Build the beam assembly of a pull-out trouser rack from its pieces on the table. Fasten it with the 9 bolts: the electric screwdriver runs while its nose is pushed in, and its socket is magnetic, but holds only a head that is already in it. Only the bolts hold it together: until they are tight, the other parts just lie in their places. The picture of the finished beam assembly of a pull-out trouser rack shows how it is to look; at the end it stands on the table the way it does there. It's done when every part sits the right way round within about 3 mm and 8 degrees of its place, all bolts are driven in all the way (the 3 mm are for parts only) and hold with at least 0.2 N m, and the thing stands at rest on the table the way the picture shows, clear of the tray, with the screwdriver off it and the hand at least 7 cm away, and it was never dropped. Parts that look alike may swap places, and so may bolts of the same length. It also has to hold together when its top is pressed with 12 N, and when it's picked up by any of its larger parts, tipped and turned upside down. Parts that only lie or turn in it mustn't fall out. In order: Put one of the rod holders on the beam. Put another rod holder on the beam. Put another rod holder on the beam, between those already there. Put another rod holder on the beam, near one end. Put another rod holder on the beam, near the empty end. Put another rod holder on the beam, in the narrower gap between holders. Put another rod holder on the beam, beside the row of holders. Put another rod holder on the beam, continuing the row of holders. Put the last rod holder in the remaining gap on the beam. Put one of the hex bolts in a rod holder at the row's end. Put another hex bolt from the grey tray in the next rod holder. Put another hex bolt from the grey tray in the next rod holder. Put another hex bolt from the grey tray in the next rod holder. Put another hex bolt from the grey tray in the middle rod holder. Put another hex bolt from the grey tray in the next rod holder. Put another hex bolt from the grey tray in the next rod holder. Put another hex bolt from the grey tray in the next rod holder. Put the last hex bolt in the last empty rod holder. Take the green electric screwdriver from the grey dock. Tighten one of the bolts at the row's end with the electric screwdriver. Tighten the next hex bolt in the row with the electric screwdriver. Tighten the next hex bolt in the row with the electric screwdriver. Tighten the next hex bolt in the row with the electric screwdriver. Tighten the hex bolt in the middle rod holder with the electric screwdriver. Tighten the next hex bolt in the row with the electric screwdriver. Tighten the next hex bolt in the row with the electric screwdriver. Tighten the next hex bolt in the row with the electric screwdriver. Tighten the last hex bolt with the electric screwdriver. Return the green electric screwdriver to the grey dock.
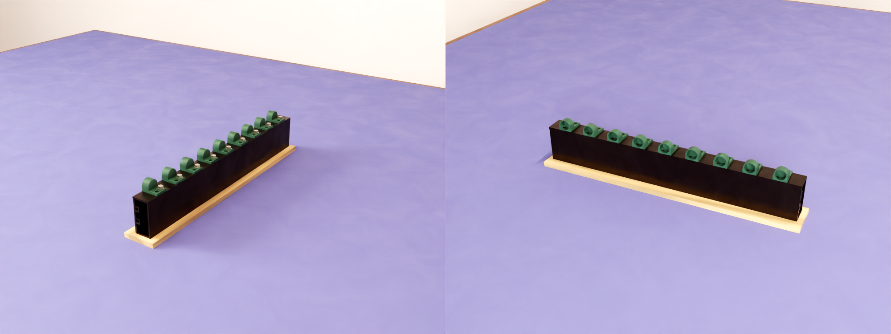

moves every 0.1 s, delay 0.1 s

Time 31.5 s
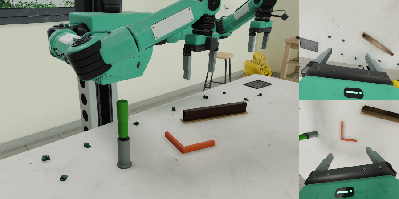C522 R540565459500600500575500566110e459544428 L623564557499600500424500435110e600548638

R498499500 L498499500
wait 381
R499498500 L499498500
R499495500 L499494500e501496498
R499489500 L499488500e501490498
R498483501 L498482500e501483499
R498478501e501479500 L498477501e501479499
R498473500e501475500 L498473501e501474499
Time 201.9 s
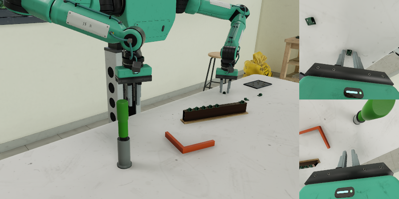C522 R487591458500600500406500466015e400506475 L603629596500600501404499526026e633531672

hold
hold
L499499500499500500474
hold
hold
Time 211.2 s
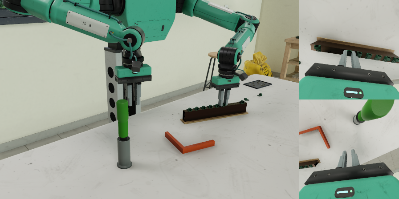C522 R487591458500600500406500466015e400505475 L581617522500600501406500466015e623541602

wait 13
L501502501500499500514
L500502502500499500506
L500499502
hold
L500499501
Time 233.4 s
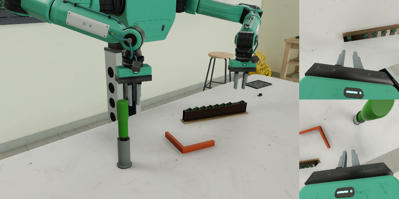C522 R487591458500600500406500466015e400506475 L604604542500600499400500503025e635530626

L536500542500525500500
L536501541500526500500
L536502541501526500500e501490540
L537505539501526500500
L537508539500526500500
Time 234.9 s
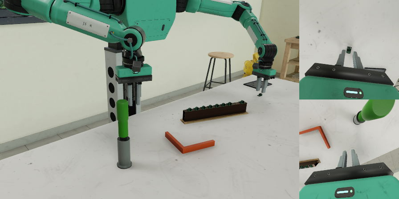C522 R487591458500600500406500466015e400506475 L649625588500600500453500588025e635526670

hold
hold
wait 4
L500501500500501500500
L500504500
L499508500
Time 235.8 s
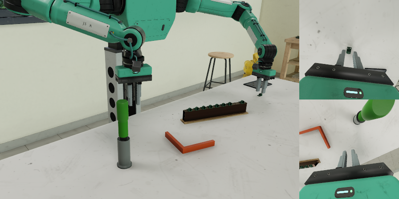C522 R487591458500600500406500466015e400506475 L649626588500600500454500589025e635527669

L498510500
L498508500
L498505500
L499502501
hold
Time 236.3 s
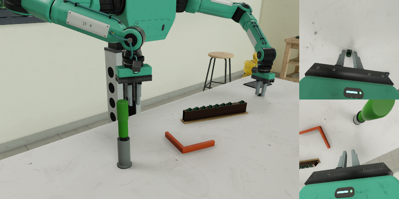C522 R487591458500600500406500466015e400506475 L648630588500600500454500589025e635528668

hold
L499499500500500500475
hold
hold
L500499501
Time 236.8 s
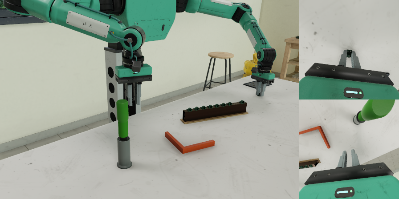C522 R487591458500600500406500466015e400506475 L648630588500600500454500589015e635528668

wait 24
L499496501
L500490500
L497479496500504500500
L491469489500509500500
L483464481500516500500
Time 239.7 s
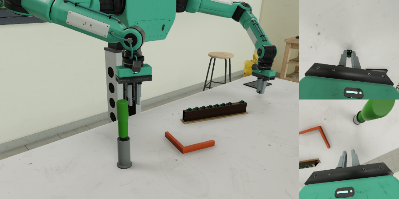C522 R487591458500600500406500466015e400506475 L648624587500600500457500590015e635527669

L475465472500523500500
L469470466500528500500e506492474
L466477463500531501500
L465482461500533501500
L464487459500533500500
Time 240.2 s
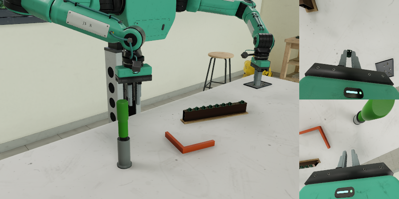C522 R487591458500600500406500466015e400506475 L633609570499600500503500600015e637523660

L464491459500533500500e502500454
L463495459500534500500
L463498459500534500500
L463501459500534501500
L463503459499534501500e492504449
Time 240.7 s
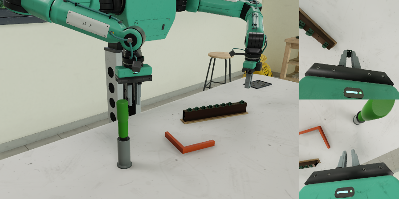C522 R487591458500600500406500466015e400506475 L614606548499600501561499580015e637524637

L462507460499533500500
L466510464499530500500
L473514470500524500500
L483516480500516500500
L491514490499509500500
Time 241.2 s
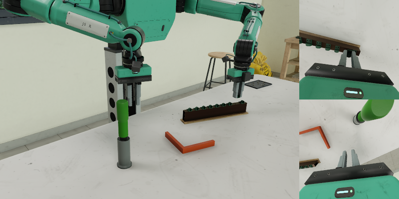C522 R487591458500600500406500466015e400507475 L597612529499600502592500538015e631527613

L498509497
L500504500
L500500501500500500500
hold
hold
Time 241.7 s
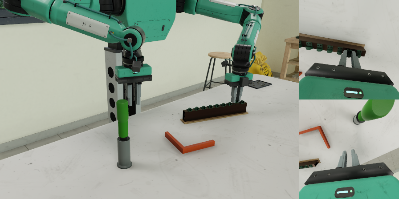C522 R487591458500600500406500466015e400506475 L596615528499600501594500534015e629530609

hold
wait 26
L500501501
L501502502499500500500
L501502502
L501502502
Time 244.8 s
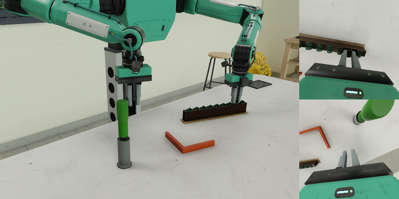C522 R487591458500600500406500466015e400507475 L596616528499600501594500534015e629530609

L500502502
L500502502
L500502502
L500502501
hold
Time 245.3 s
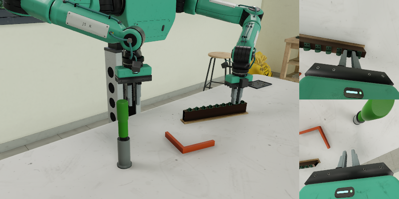C522 R487591458500600500406500466015e400507475 L596617528499600501594501534015e629531609

hold
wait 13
L500501502500500500514
L500500502500500500506
L500499501
L500497501
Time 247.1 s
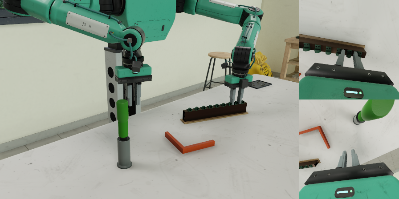C522 R487591458500600500406500466015e400507475 L596618528499600501594501534028e629531609

hold
hold
hold
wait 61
L500498501
L500492501
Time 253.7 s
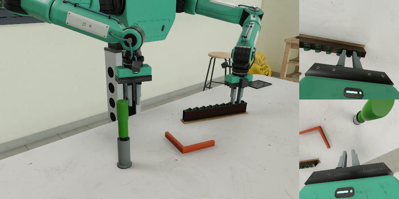C522 R487591458500600500406500466015e400507475 L596617528499600501594501534021e629531609

L503483504500498499500e503488501
L509474513500492496500
L516471524501484493500
L523476537502475490500
L528483546502469488503
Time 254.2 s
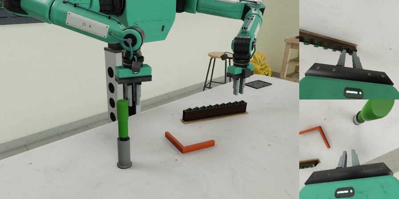C522 R487591458500600500406500466015e400507475 L601607534506600502587494548021e632525614

L530489548502467487500
L531492549503467487500e507491528
L530494548503467487500
L530495549503466487500
L529498550503466487500
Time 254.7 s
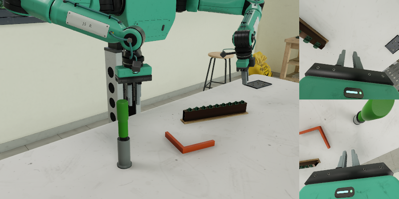C522 R487591458500600500406500466015e400506475 L616602559524596515542476588024e637519630

L528499549503467487500
L528501549503467486500e502499524
Re503498499 L528502549503467486500
L528502549503467487500
L529503549503467487500
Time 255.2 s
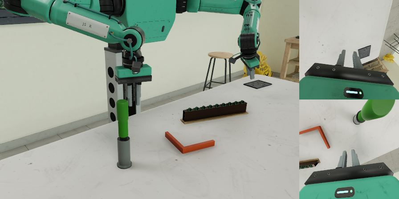C522 R487591458500600500406500466015e400507475 L632602584531588537477469592024e639519645

L530505550503467487500
L530505549503467487500e497502524
Re502500499 L529507549502467487500
L528510548502468487500e497502521
L527514548503468487500
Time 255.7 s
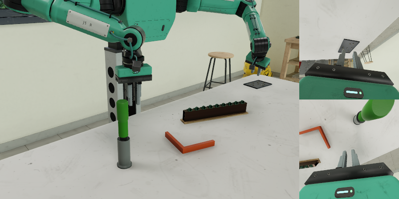C522 R487591458500600500406500466015e400505475 L648606610521579557423478560024e637520661

L528514546503469487500
L526521545502470488500
L524524540502473489500
L518527531501480491500
L511526520501487494500
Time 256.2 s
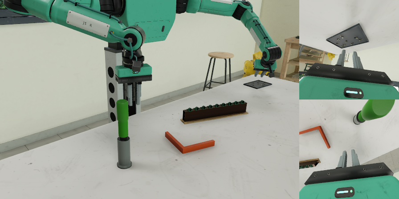C522 R487591458500600500406500466015e400506475 L662616632504573568401495510024e635524669

L505520511500493497500e500507491
Re502501499 L502512504
L500505500500500499500e501502494
hold
hold
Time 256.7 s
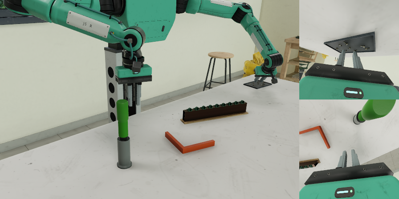C522 R487591458500600500406500466015e400506475 L664624636500573569400500501024e635528668

hold
hold
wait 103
L500499501500500500487
L500499501500503500500
L500500500500506500500
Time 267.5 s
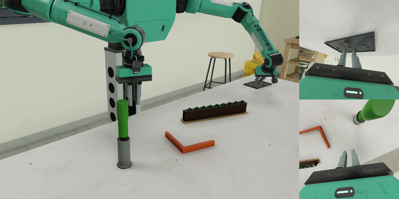C522 R487591458500600500406500466015e400505475 L664624636501573569400500501011e635528667

L500501500499510500500
L500501500499514500500
L500502501500515500500
L500503500500513500500
L500503500500508500500
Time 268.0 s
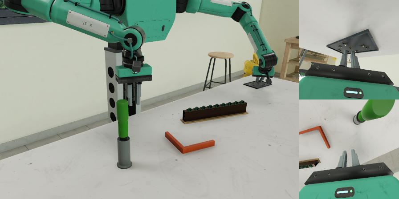C522 R487591458500600500406500466015e400505475 L664625636515573567403500523011e635527669

L500503501500504500500
L500503501
L499502501
L499502500
L499502500
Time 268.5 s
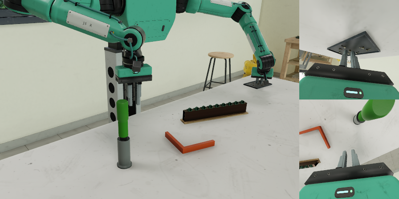C522 R487591458500600500406500466015e400505475 L665627636519573566404500528011e635527669

L499502500
L499501501
L499501501
L500501501500500500489
L499499501
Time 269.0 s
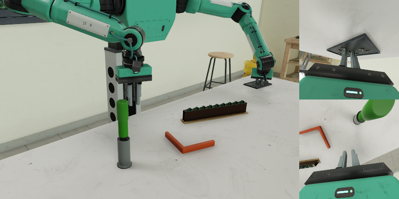C522 R487591458500600500406500466015e400505475 L665628636519573566404500528006e635528669

L499499501
hold
hold
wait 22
L499497500
L499491500
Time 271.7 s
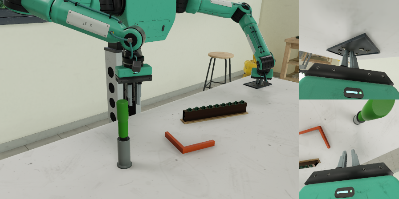C522 R487591458500600500406500466015e400505475 L665628636519573566404499528006e635528669

L496483498499500500500
L489474491497499501500
L481468483495497501500
L473469473492495502500
L467474467490495503500
